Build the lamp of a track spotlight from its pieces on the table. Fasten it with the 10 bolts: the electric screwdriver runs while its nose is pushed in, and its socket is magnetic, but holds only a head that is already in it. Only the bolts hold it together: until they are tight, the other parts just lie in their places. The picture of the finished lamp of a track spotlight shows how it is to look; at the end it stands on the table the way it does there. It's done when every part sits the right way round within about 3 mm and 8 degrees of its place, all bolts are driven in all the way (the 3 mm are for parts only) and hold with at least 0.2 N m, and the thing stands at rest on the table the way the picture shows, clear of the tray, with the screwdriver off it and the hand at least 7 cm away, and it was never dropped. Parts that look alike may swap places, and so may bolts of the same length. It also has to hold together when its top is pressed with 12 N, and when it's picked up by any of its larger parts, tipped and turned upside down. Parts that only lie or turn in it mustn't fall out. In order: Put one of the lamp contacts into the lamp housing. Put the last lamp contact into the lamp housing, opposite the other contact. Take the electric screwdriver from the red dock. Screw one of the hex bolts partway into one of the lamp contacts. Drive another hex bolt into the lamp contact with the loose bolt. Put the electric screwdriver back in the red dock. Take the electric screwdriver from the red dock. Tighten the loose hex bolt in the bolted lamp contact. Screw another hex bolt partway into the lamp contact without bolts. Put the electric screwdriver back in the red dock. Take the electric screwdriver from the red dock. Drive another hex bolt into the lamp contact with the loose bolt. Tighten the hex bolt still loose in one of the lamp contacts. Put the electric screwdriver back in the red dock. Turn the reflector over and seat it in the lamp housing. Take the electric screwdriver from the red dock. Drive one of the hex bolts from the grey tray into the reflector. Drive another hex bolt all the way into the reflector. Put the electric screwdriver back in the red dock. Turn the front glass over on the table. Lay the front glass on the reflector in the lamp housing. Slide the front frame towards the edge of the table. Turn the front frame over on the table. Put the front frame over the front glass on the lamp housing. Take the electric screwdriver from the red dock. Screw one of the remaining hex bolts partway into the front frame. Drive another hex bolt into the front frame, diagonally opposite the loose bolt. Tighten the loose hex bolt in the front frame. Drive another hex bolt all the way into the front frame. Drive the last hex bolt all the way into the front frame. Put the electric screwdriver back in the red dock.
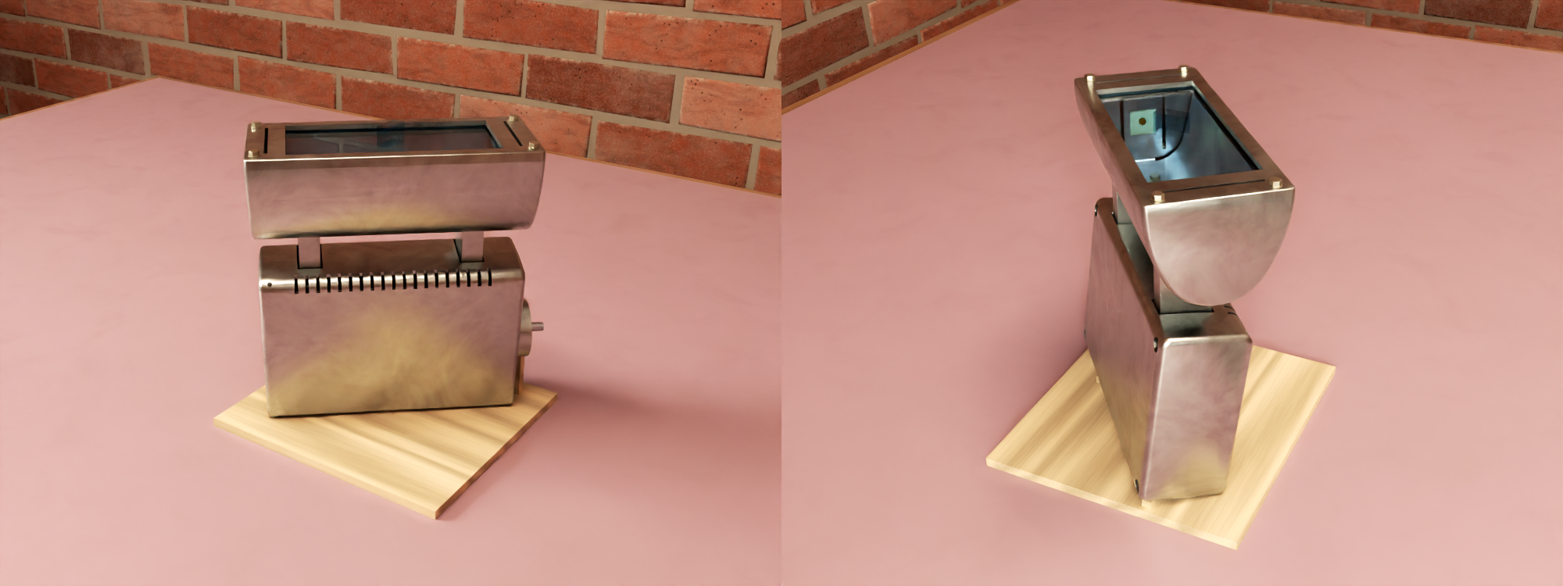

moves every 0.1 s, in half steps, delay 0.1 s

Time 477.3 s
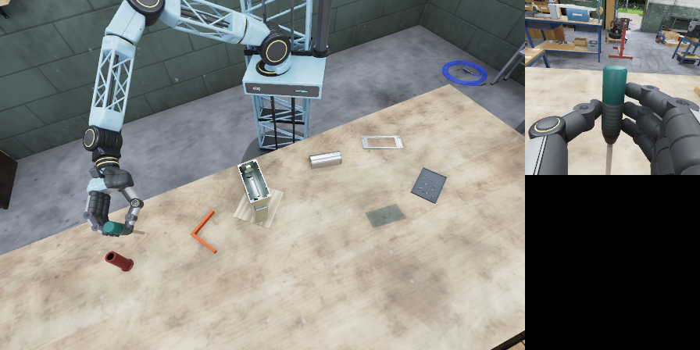C555 R386656327530537412406497467026t500475676i530524678m500524678r470523678e401571483

R603482516513488502500
R598482520510488502500
R597482525508488500500
R597482527506488497500
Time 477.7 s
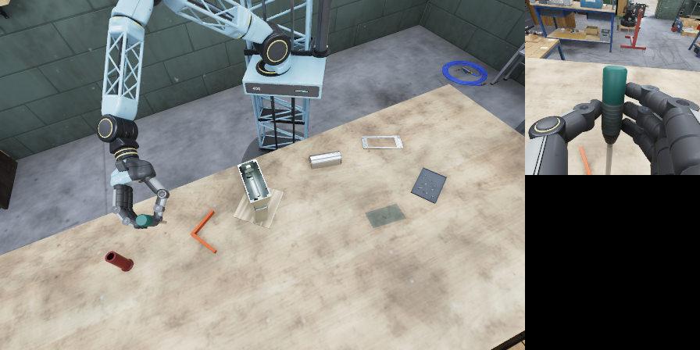C555 R408653331535545418409498460026t500475676i530524678m500524678r470523678e411560483

R597484530503488497500
R594484533500488497500
R595482534497488494500
R595482537495488491500
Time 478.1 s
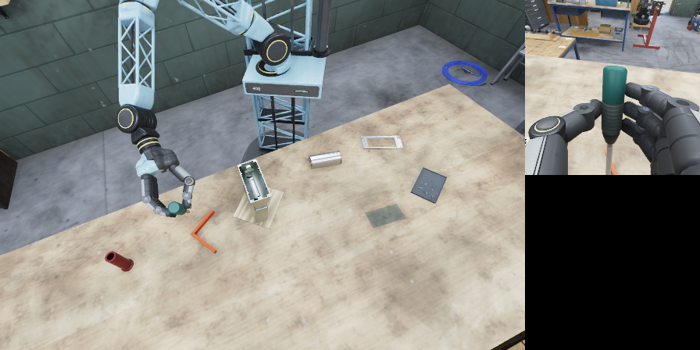C555 R430649338543545422412500452026t500475676i530524678m500524678r470523678e416554488

R592482540492486491500
R590484544490486490500e486502532
R589484546486488488500t500523491
R589484548482490487500e456528541
